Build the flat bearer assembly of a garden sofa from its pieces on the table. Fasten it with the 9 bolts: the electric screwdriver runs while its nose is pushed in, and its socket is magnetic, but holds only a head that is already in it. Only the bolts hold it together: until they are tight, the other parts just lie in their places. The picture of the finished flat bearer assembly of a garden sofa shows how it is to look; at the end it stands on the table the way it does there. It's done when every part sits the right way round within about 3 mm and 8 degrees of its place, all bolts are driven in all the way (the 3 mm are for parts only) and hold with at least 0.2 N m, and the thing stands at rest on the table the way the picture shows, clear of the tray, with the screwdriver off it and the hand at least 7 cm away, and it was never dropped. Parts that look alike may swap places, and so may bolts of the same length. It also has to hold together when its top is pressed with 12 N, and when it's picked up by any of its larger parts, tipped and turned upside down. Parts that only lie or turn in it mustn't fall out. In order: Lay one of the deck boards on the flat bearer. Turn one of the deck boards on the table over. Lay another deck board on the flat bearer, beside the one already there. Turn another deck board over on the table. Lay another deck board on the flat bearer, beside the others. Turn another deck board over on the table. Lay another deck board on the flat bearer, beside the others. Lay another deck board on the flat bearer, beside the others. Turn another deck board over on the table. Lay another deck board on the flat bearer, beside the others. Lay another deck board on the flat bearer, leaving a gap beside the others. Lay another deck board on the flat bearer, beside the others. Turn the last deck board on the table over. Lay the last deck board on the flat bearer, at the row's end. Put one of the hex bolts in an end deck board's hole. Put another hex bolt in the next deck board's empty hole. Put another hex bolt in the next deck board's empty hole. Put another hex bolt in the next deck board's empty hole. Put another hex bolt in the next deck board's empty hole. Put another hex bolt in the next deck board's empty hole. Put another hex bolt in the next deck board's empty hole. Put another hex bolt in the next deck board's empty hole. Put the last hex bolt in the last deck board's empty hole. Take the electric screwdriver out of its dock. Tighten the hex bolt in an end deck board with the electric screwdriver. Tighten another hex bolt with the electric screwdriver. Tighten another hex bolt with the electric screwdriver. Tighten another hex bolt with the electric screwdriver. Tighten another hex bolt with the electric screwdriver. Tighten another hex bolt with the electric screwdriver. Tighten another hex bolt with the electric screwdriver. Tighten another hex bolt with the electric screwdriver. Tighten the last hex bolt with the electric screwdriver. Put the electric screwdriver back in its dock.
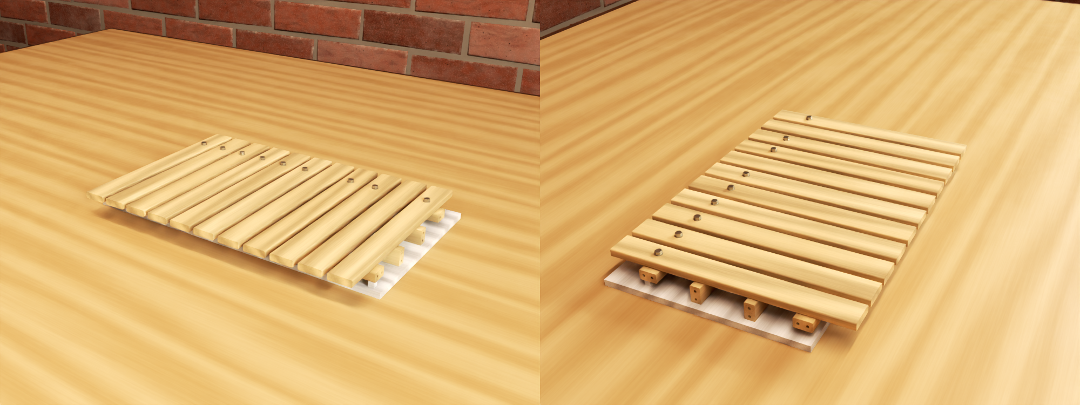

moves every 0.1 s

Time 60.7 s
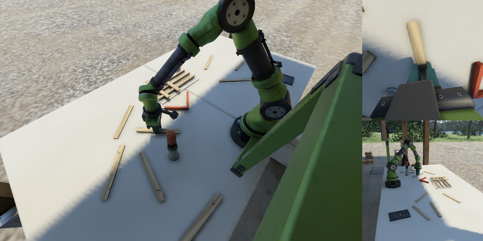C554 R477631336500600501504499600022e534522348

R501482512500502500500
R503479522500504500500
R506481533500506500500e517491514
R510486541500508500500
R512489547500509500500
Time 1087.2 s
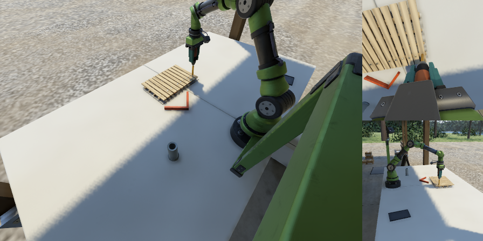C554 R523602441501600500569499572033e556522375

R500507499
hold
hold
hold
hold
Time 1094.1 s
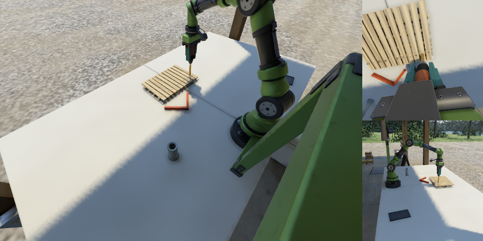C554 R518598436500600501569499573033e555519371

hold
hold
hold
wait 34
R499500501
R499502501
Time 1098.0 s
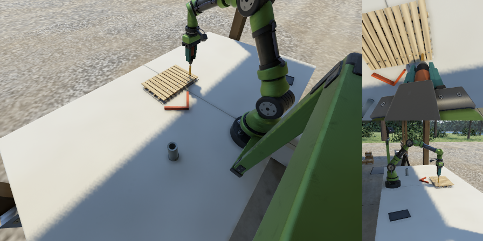C554 R518598436501600500569499573033e555520371

R499503500
R500503500
R500503500
R500504500
R499504500
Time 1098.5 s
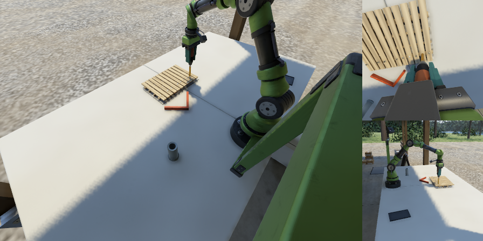C554 R518600436501600500569499573033e554520372

R499506501
R500507501
R500506500
hold
R500505500
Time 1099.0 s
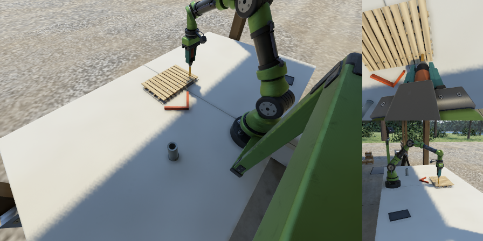C554 R518601436501600500569499573033e554521372

hold
R500505500
hold
R500505500
hold
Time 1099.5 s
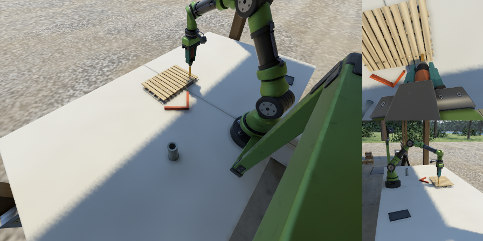C554 R518601436501600500569499573033e554520372

hold
R500505500
hold
R500506500
hold
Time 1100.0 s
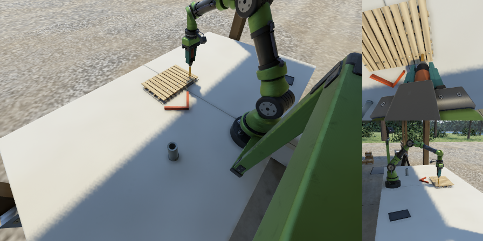C554 R518601436501600500569499573033e554520372

hold
hold
hold
hold
R500506500
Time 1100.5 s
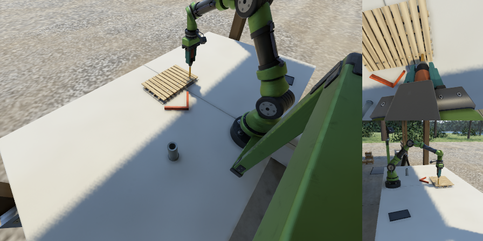C554 R518601436501600500569499573033e554521372

hold
hold
hold
hold
hold
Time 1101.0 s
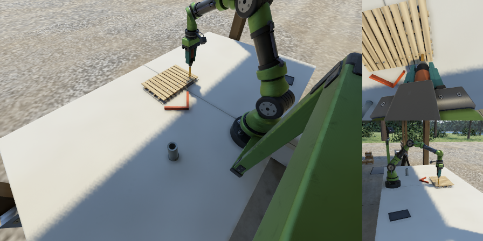C554 R518602436501600500569499573033e554521372

hold
hold
R500506500
hold
hold
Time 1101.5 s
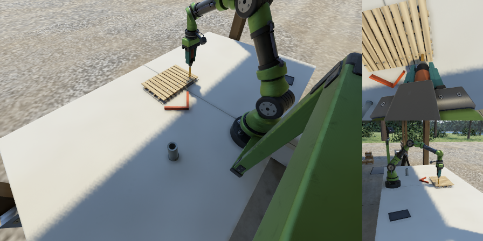C554 R518602436501600500569499573033e554521372

hold
R500506500
hold
hold
R500506500
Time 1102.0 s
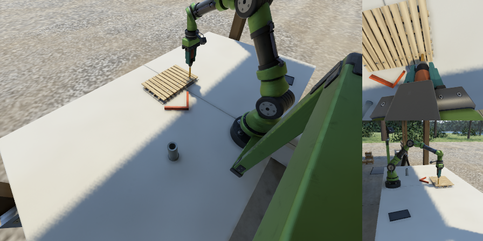C554 R518602436501600500569499573033e554521372

hold
R500506500
hold
R500507500
hold
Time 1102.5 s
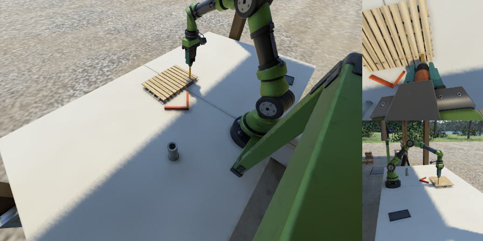C554 R518602436501600500568499573033e554521372

hold
hold
hold
hold
hold
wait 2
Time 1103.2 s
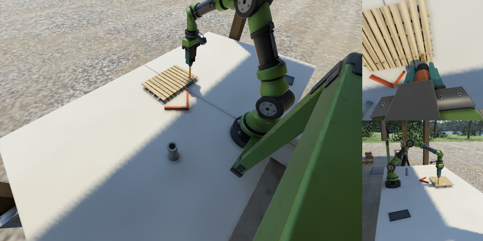C554 R518602436501600500569499573033e554521372

hold
hold
hold
hold
hold
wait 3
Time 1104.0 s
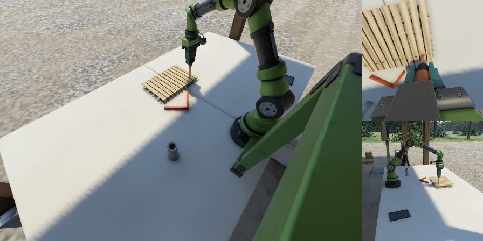C554 R518602436501600500569499573033e554521372

hold
hold
hold
hold
hold
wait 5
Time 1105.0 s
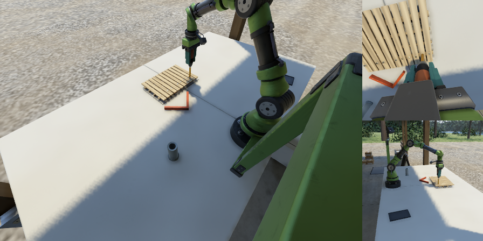C554 R518602436501600500569499572033e554521372

hold
hold
hold
hold
hold
hold
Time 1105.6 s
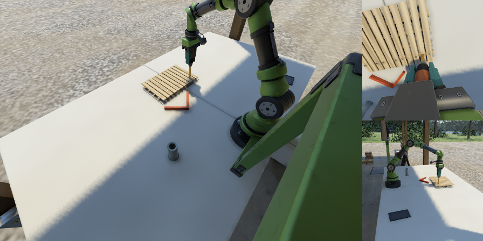C554 R518602436501600500569499572033e554521372

hold
R500506500
R500505500
R499503499501500500500
R498500498503500499500
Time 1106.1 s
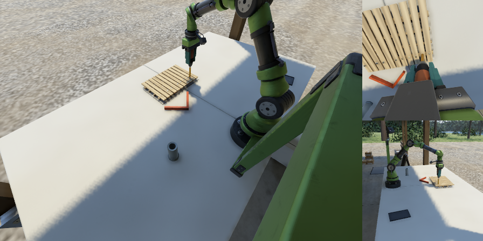C554 R518602436501600501569498572033e554521372

R496499496505500496500
R493500493508500492500
R491502490511500490500
R490503489513500489500
R489504489513500488500
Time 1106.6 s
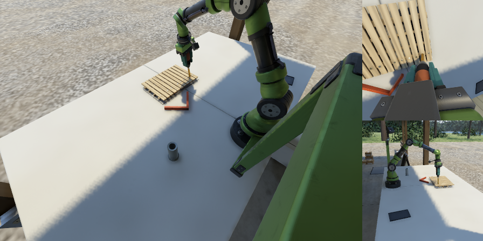C554 R514602431519596519567473570033e548519364

R489504490512500488500
R490503491511499490500
R493500494508499494500
R496496496504500497500
R499493499501500500500
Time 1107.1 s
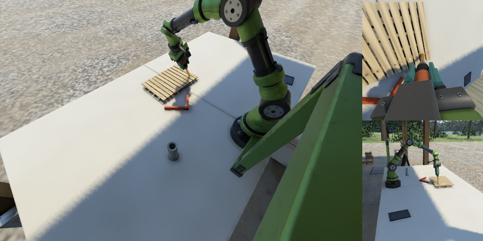C554 R510602428531589533562455565033e541521357

R501492500498500502500
R502492502493500506500
R503492503490500510500
R504493504488500512500
R505494505487500512500
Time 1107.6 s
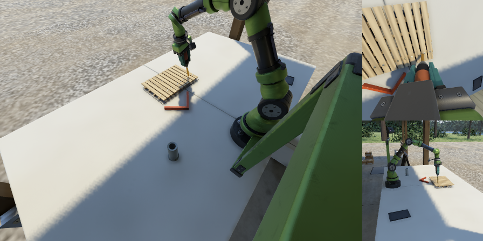C554 R512599429517597518567475570033e547518361

R505494505487500512500
R504494504488500512500
R503497503491500510500
R502500503494500506500
R501502501497500503500
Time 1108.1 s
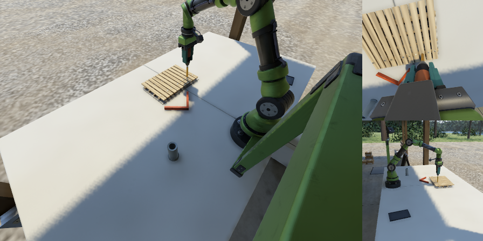C554 R513598431501600501569499572033e553518368

hold
R500501500500500500500
R500500500
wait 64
R500500500
R500501500
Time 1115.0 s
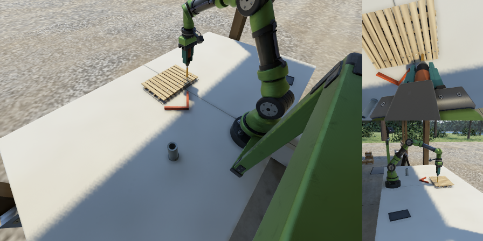C554 R513598431500600501569499572033e553518368

R500502500
R500503500
R500503500
R500503500
R500505500
